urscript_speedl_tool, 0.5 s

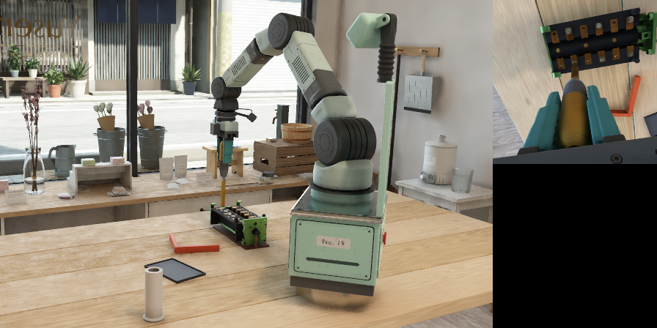R -57 378 1973, 0 100 0, 45 0 -89, 30. Camera 623, 1 20 98, 100 -3 0

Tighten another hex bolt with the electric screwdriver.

speedl(in_tool([0.000, -0.001, 0.014, 0.00, 0.00, -0.04]), a=5)
rq_move(201)
